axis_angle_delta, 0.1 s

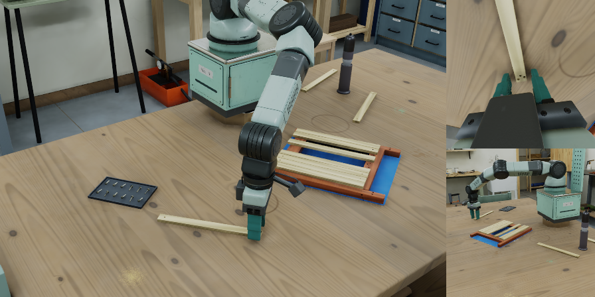R 527 -349 21, 0 0 -100, -65 76 0, 41. Camera 1258 -960 778, -71 50 -50, 58 82 0

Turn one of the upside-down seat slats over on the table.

position: 0.0 0.0 -0.8; rotation: -0.55 -0.83 -0.07 0.5; gripper: 3.8
